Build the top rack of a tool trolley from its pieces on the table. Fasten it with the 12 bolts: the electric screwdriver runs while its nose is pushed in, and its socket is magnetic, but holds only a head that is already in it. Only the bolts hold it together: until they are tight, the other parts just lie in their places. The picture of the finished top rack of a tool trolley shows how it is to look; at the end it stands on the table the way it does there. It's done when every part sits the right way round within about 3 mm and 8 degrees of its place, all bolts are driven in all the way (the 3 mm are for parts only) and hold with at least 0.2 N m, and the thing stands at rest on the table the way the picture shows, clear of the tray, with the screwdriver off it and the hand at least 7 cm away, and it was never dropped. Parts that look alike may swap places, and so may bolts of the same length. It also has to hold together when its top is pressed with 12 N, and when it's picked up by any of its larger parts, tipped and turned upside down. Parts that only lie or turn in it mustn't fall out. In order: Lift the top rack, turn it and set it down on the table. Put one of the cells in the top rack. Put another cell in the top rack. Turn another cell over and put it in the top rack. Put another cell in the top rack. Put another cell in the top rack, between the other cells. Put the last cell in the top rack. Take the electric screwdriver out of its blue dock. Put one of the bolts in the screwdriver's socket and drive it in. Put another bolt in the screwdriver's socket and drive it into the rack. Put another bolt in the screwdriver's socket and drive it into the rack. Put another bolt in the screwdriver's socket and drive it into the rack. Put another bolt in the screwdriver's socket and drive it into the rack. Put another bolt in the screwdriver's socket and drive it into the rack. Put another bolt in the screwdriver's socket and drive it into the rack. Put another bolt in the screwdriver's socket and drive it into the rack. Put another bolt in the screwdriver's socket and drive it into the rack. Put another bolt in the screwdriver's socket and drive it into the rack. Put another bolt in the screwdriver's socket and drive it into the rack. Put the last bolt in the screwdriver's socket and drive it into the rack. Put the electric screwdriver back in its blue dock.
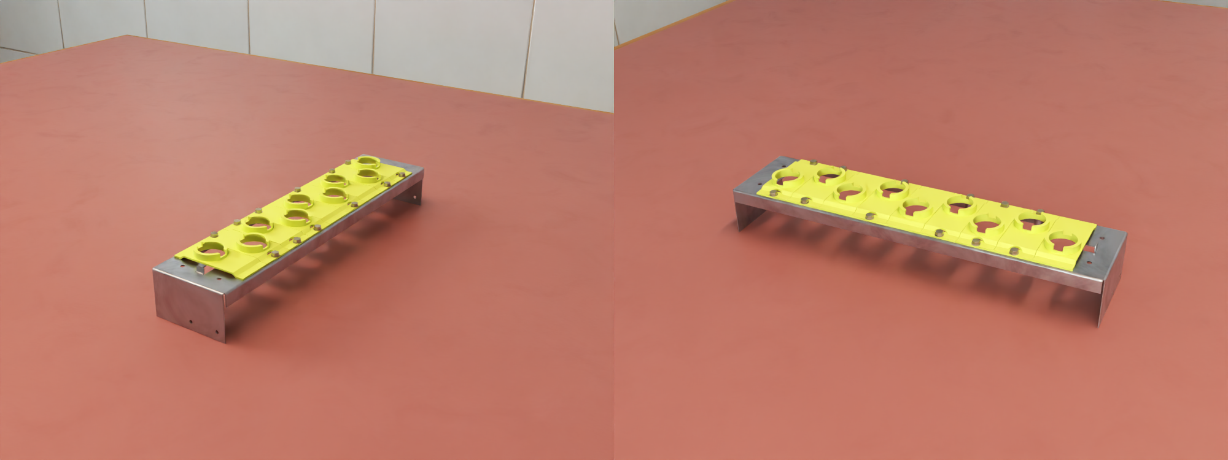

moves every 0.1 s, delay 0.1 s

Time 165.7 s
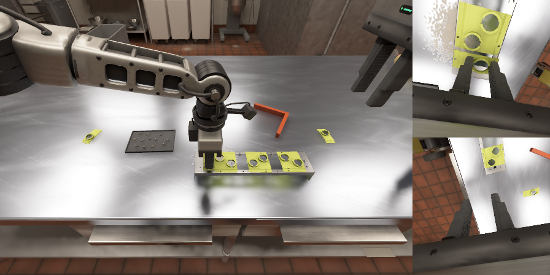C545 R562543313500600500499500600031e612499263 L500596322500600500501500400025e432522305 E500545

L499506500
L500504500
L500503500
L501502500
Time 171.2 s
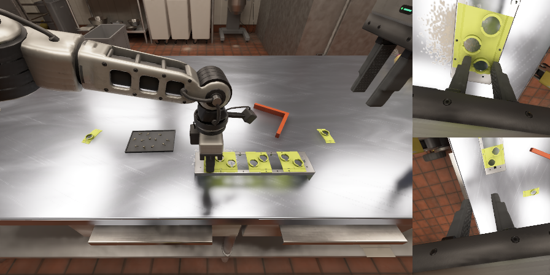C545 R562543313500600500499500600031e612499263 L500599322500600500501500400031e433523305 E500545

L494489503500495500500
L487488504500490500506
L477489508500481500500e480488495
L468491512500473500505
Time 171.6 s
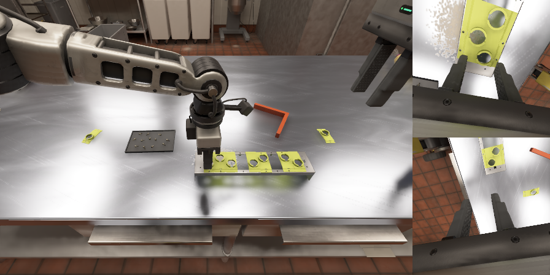C545 R562543313500600500499500600031e612499263 L496594324500600500512500401043e428519304 E500545

L459496515500467500500
L453500516500463500500
L452502517500461500500
L452502517500461500500
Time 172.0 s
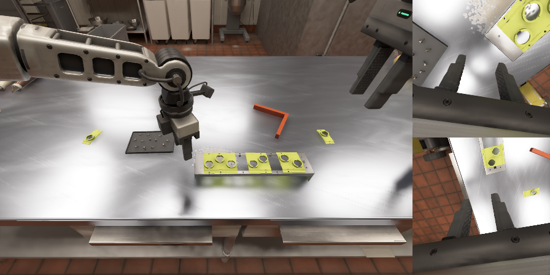C545 R563541314500600500499500600031e614497264 L479590332501600500560500420048e414516300 E500545

L452502518500461500500
L453502517499460501500
L453501516499460501500e480498487
L452500517500461500500
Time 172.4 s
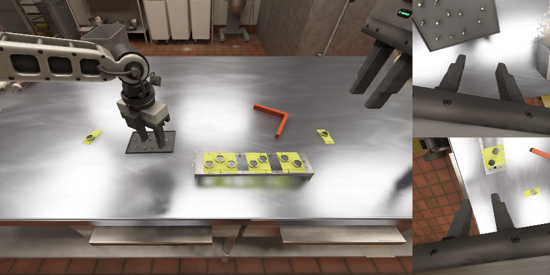C545 R563541314500600500499500600031e614497264 L458591339500600500595500470048e403516294 E500545

L452500517501461500500
L452502517500461501500
L453502517500461501500
L453503517500461500500
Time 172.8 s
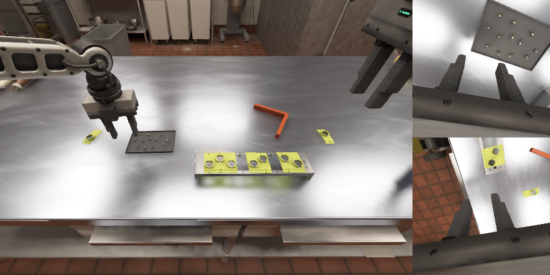C545 R563540314500600500499500600031e614497264 L436591347500600500596500530048e396517289 E500545

L452502517500461500500
L452502516500461500500e497502497
L455503515500463501500
L460504515500467501500
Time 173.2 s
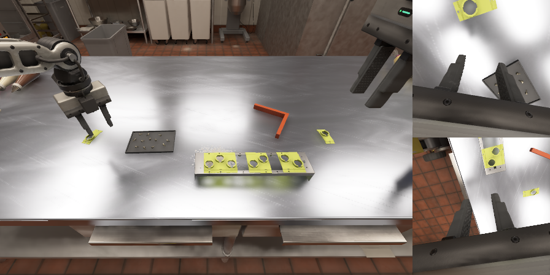C545 R563540314500600500499500600031e614497264 L415592355500600500562500579048e394519288 E500545

L469507512500475500500
L479510508500483500500
L489510504500490501500
L496508502
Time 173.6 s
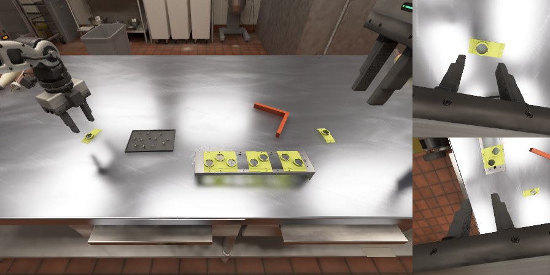C545 R562542313500600500499500600031e612499263 L401598357500600500530500595048e394525288 E500545

L499505501
L500502500501500500500
hold
L500499500500500500500
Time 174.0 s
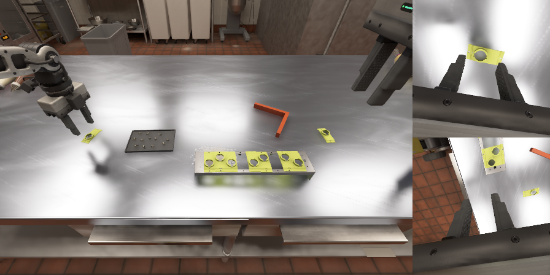C545 R562542313500600500499500600031e612499263 L401599357500600500528500596048e394525288 E500545

hold
hold
hold
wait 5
L500501500500500500495
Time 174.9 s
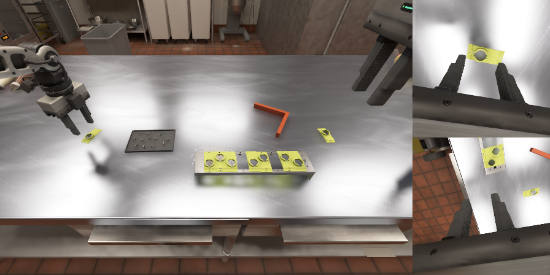C545 R562542313500600500499500600031e612499263 L401599357500600500528500596048e394525288 E500545

L500503500
L500506500500500500495
L500510500
L500514500
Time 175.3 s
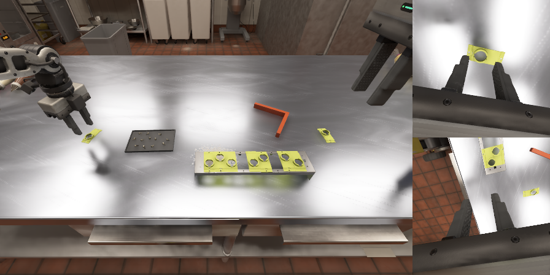C545 R562542313500600500499500600031e612499263 L401601357500600500528500596038e394527288 E500545

L500515499500499500500
L500513499
L500510500
L500507500500500500503
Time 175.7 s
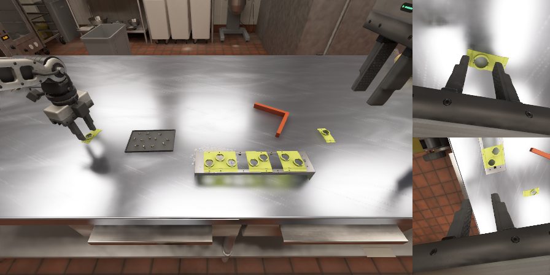C545 R562542313500600500499500600031e612499263 L401607357500600500528500596038e395529289 E500545

L500505500
L500504500
L501502500500500500494
hold
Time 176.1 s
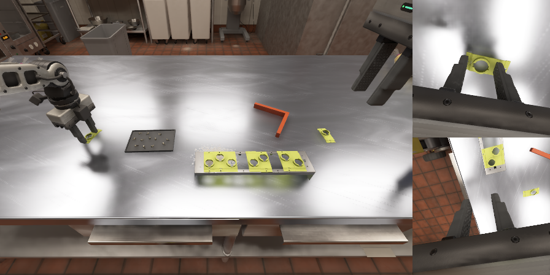C545 R562542313500600500499500600031e612499263 L401609357500600500528500596040e395530289 E500545

L500501500500500500495
L500501500500500500495
L500501500500500500495
L500501500500500500495
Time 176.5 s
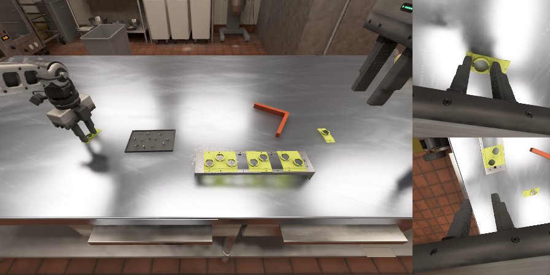C545 R562542313500600500499500600031e612499263 L401609357500600500528500596030e395530289 E500545

L500501500500500500495
L500501500500500500495
hold
L500501500500500500495
hold
hold
hold
L500501500500500500504
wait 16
L500497500
L500492499
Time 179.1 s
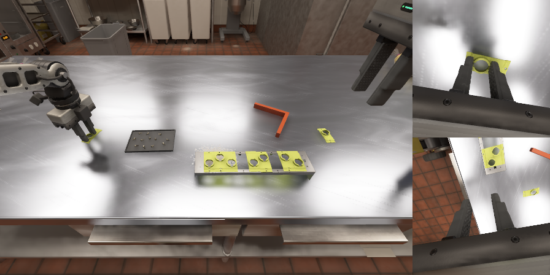C545 R562542313500600500499500600031e612499263 L401609357500600500528500596025e395530289 E500545

L502483497
L504476494
L509469489
L513464483
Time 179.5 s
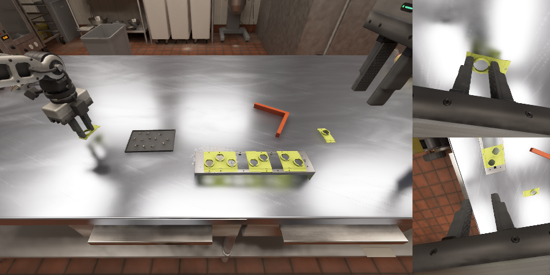C545 R562542313500600500499500600031e612499263 L402600355499600501528500596025e392524285 E500545

L517462477
L519462473e487477480
L521462472
L522462471
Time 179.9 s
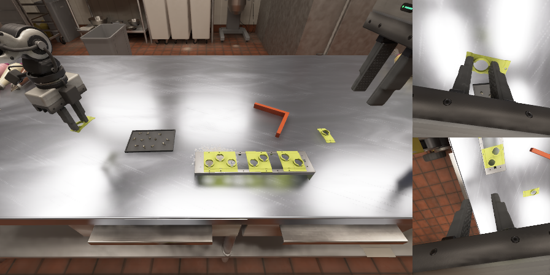C545 R562542313500600500499500600031e612499263 L409586346499600501528499596025e387517279 E500545

L522463471
L522463470
L522463470
L522462472
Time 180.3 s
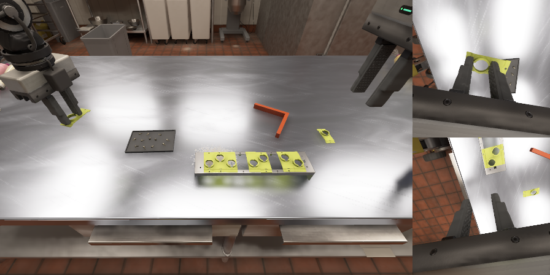C545 R562543313500600500499500600031e612499263 L420567332499600501527499596025e382509269 E500545

L522462472
L522462471e501484490
L520466473
L517472478
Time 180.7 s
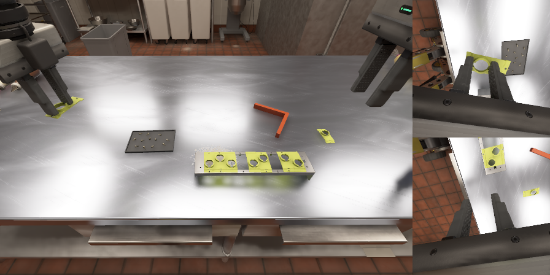C545 R562543313500600500499500600031e612499263 L428553321500600501527499596025e382505265 E500545

L512480485
L508487490
L504493495
hold
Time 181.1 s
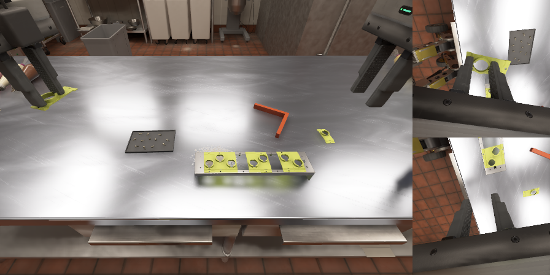C545 R562543313500600500499500600031e612499263 L434543313500600501527500596025e383501263 E500545

hold
L500500500
hold
B500500498
R502500499500501500500 L502500501500501500500 B500500493
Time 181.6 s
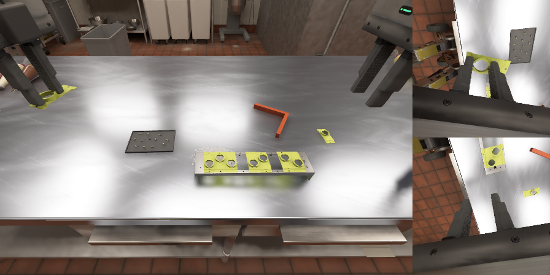C545 R562543313500600500499500600031e613499263 L434543313500600500528500596025e383501264 E500545

R505500497 L505500503500502500500 B500500487
R508500495500502500500 L508500505500502500500 B500500480
R509500494500503500500 L510500506500503500500 B500500473
R509500493500503500500 L510500506500503500500 B500500466
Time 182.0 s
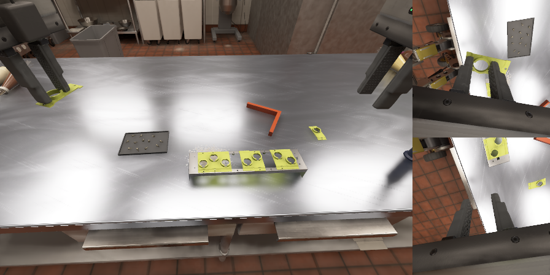C545 R567543310500600500504500600031e616501258 L439543316500600500533500594025e386499268 E500545

R509500493500503500500 L510500506500503500500 B500500460
R509500493500503500500 L509500506500503500500 B500500455
R508500493500503500500 L509500505 B500500450
R508500494500502500500 L509500505501502500500 B500500444
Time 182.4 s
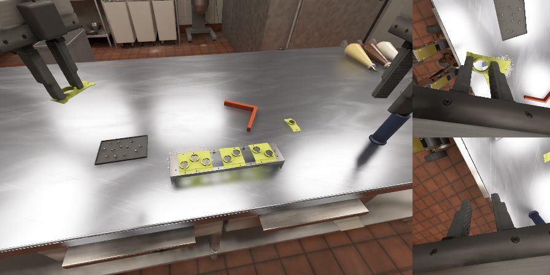C545 R574540307500600500509500600031e622500255 L447540320500600500537500593025e393495273 E500545

R508500494500502500500 L509500505501503500500 B500500439
R507500494500502500500 L508500504500503500500 B500500435
R506500494500502500500 L507500504500502500500 B500500431
R506500495500502500500 L506500504500502500500 B500500427
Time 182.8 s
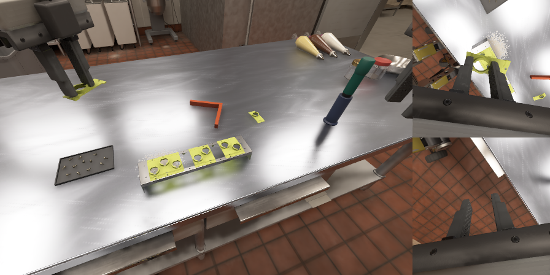C545 R578543301500600501516499599031e623506246 L453543323500600500544500590025e396497279 E500545

R505500496499502500500 L506500503 B500500424
R504500496 L506500502500501500500 B500500422
R504500497500501499500 L504500502 B500500421
R503500497 L503500501500501499500 B500500419
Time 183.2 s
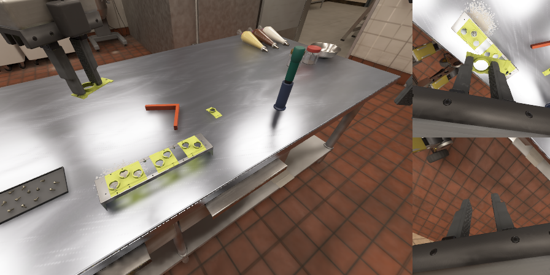C545 R582544301500600500518500598031e626509247 L457544325499600500545500589025e400497282 E500545

R502500497500501500500 L503500501 B500500418
R502500498 L503500501501501500500 B500500417
B500500418
B500500419
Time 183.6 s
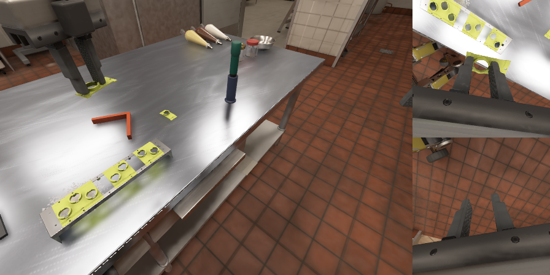C545 R580542302500600500516500599031e624507253 L454542323500600501544500590025e396495275 E500545

L499499500 B500500420
R499500501 L498500500 B500500421
R498500502 L497500499500499500500 B500500424
R497500503500499500500 L496500498 B500500427
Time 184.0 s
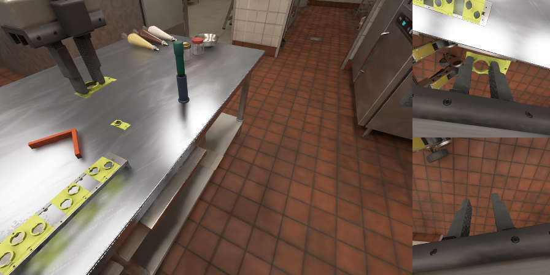C545 R581542301500600500518500598031e625507248 L456542325500600501545500589025e399495281 E500545

R496500503 L496500497500499500500 B500500431
R495500504500499500500 L495500497500499500500 B500500435
R495499504500498500500 L494500497500498500500 B500500439
R495499505500498500500 L493500497500498500500 B500500444
